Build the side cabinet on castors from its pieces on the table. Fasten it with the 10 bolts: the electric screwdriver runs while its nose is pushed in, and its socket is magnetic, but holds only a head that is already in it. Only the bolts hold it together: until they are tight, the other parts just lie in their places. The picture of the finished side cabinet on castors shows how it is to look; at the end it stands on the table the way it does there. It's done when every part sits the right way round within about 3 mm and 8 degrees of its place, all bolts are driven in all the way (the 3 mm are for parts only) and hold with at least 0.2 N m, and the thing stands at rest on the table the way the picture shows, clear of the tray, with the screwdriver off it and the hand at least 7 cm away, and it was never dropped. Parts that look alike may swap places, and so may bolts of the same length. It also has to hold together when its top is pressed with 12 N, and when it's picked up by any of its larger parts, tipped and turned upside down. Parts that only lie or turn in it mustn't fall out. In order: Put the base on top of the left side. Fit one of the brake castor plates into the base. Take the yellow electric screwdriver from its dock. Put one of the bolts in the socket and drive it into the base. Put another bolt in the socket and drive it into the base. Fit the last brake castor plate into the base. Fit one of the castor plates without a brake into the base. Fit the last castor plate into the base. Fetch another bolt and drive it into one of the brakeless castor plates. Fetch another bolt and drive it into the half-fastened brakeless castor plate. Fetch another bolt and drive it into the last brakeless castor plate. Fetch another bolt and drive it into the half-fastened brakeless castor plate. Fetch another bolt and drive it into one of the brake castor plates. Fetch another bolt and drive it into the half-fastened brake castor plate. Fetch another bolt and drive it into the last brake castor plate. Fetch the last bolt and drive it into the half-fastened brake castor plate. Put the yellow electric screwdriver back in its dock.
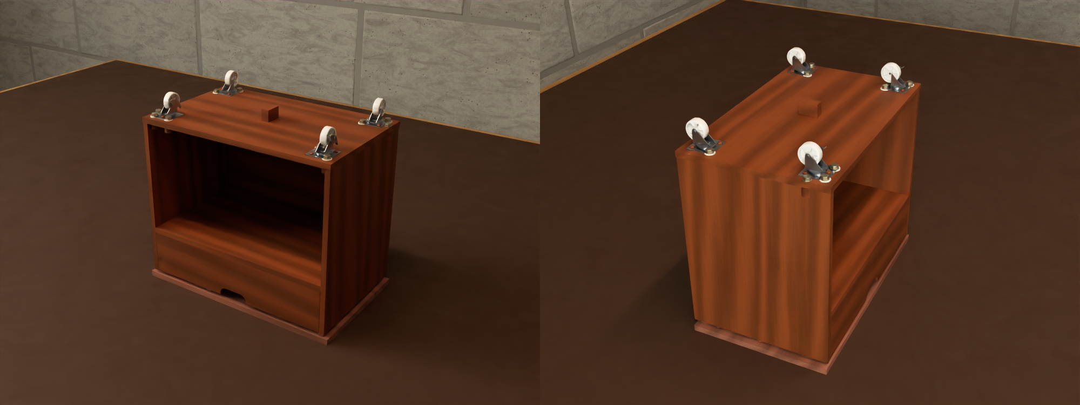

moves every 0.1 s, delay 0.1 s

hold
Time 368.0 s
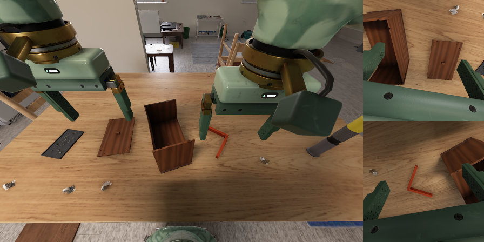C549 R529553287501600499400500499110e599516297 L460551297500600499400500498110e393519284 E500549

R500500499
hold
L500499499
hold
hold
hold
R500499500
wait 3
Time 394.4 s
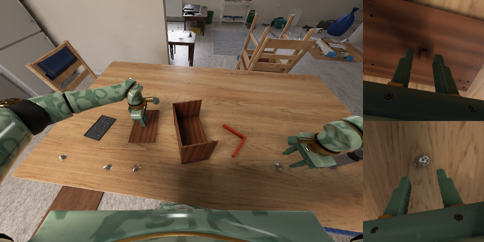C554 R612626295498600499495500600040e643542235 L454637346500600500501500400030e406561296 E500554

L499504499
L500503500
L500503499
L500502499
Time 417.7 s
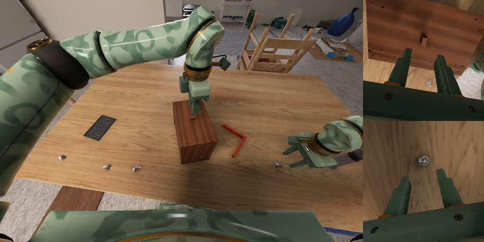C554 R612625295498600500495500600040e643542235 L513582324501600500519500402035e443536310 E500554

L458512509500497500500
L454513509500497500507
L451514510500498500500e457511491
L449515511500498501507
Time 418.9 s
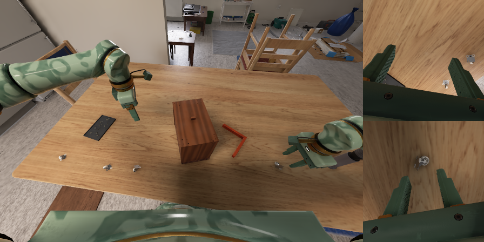C554 R612625295498600500495500600040e643542235 L451602336501600500530500405081e393545291 E500554

L450517510500497500500
L450517509501497500507
L451516508501497501500
L451517508500497501508
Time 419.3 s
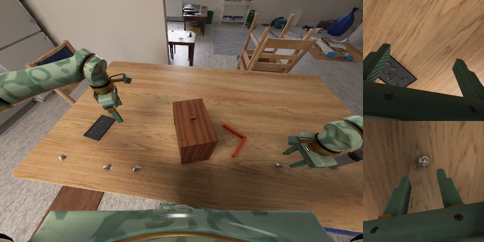C554 R612625295498600500495500600040e643542235 L433608340501600501534500406095e387546284 E500554

L451518509500497500500
L449518511501498500505
L452516509501498501500
L458512506500498501500
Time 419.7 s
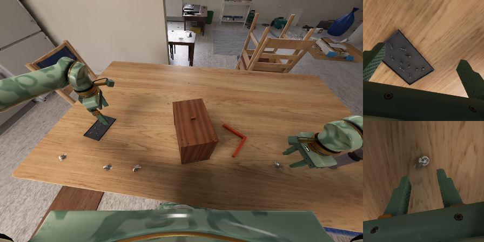C554 R612625295498600500495500600040e643542235 L412615343501600501537500407108e382548278 E500554

L470509505500498500500
L482505504
L492502502
L497500501
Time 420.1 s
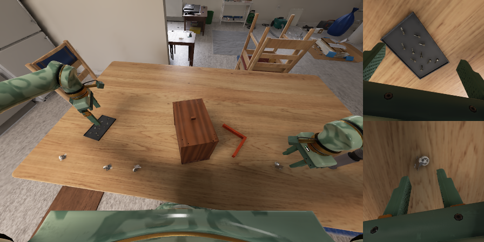C554 R612625295498600500495500600040e643542235 L401619345501600500539500408108e381549276 E500554

hold
hold
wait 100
R500500500499502499500
R500500500499504499500
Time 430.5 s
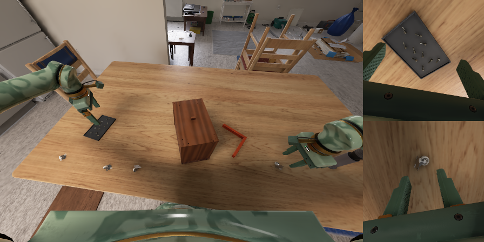C554 R612625295498600499496501600040e643542235 L400619345501600500539500408108e381549276 E500554

R500500501499509500503
R500501501498516500500
R499502502497522500492
R499502503496526500500
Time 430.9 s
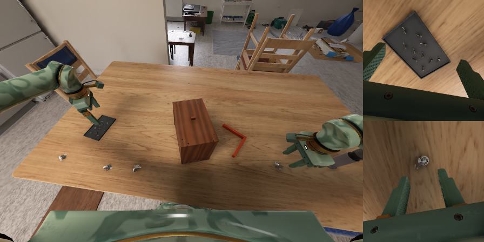C554 R612626295499600497509503600043e643542237 L400619345501600501539500408108e381549277 E500554

R500503503496528499500
R499503502496529499500
R500503502496529499496
R500502502495528498500
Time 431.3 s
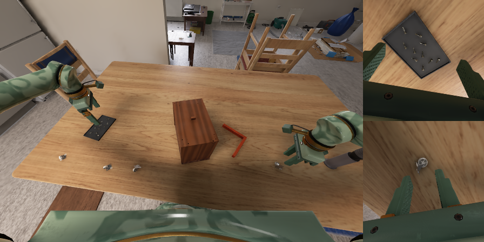C554 R612627297498600492546508588035e643542241 L400619345501600500539500408108e381549276 E500554

R500503502495528498500
R500503502496528497500
R500502502496529497496
R500502502495528496500
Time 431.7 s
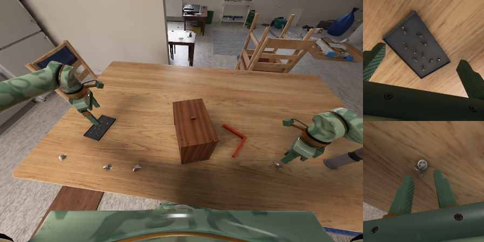C554 R613629298496599486581511557027e642543247 L400619345501600500539500408108e381549276 E500554

R500502502495528496500e498498512
R500502502495528496500
R500502502495528495500
R500503502495528495500
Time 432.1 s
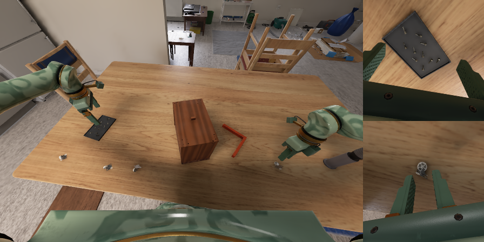C554 R613630299495598481597510524027e641543251 L400619346501600501539500408108e381549277 E500554

R500503503496527495500
R499504502496524495500
R499507499497517497500
R498510497498508499500
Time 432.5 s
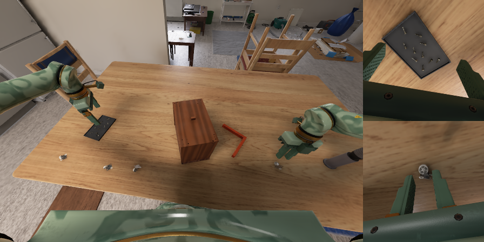C554 R613632300493597476599503485027e640543255 L400619346501600500539500408108e381550277 E500554

R498509496
R499504498
hold
hold
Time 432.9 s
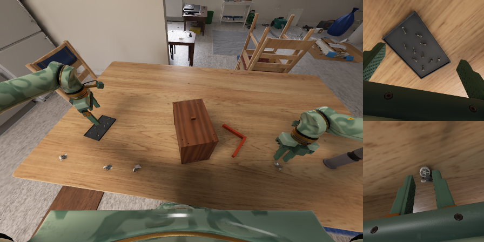C554 R612635299493597475598502478027e640544256 L400619345501600500539500408108e381550277 E500554

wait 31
R500501499
R501504500
R501509499501499499500
R501513498
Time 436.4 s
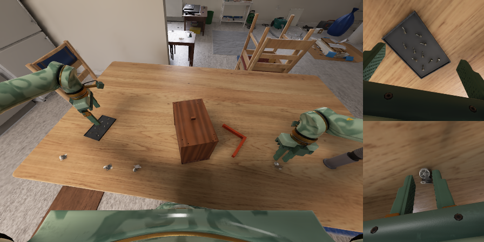C554 R613636299493597475598502479027e640545256 L400619346501600501539500408108e381550277 E500554

R500513497
R500511497
R499507498
hold
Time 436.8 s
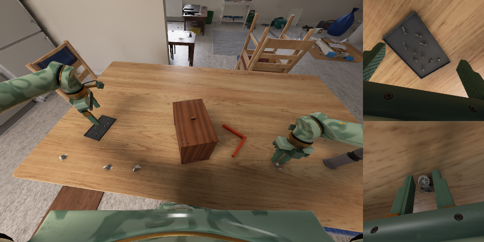C554 R613641298494597476598501479027e639546257 L400619345501600500539500408108e381550277 E500554

hold
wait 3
R500501499
R500502499
R500503498
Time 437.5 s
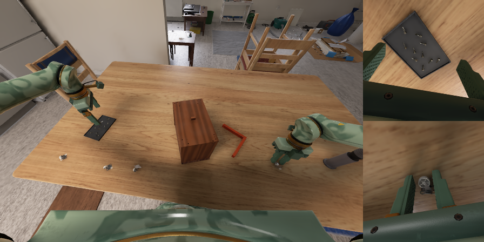C554 R613642298494597476598501479027e639547257 L400619346501600500539500408108e381550277 E500554

R500503499
R500503499
hold
R500500500
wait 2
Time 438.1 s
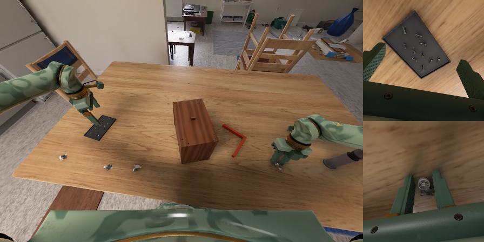C554 R613643298494597476598501479027e639547258 L400620346501600500539500408108e381550277 E500554

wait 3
R500500500500500500497
hold
R500500499500500500497
hold
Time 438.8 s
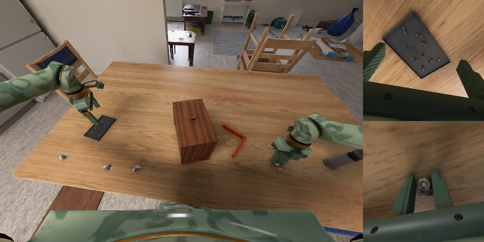C554 R613643298494597476598501479021e639547258 L400619346501600500539500408108e381550277 E500554

R500500499500500500497
hold
R500500500500500500497
hold
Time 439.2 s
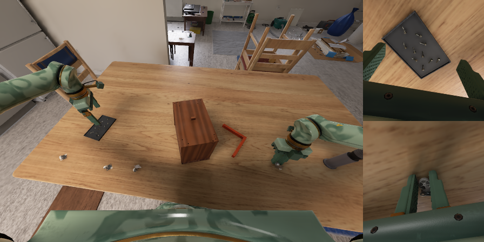C554 R613643298494597476598501479017e639547258 L400619346501600500539500408108e381550277 E500554

R500500500500500500497
hold
R500500500500500500497
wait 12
R500497500
R500492500
R498484501501498502500
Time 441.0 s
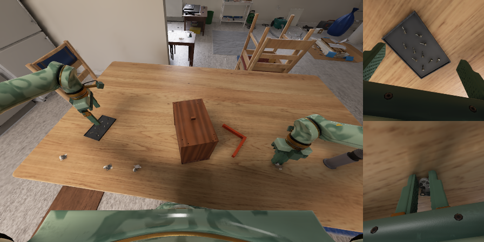C554 R613642298494597476598501479017e639547258 L400619346501600500539500408108e381550277 E500554

R492477503501495505500
R485475507501490510500
R478479511501486515500
R473483512502484517500
